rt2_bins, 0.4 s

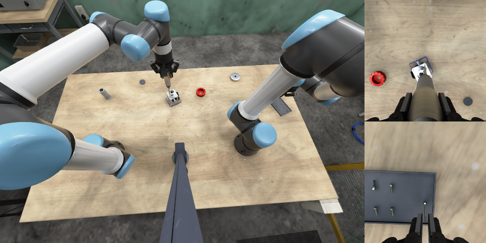R 384 -726 57, 0 1 -100, 91 41 0, 8. L 385 46 303, 0 0 -100, 0 100 0, 37. Camera -103 -4 839, 38 -2 -92, -6 -100 0

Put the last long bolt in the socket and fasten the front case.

0 128 128 128 128 128 128 228 128 128 122 128 128 128 172
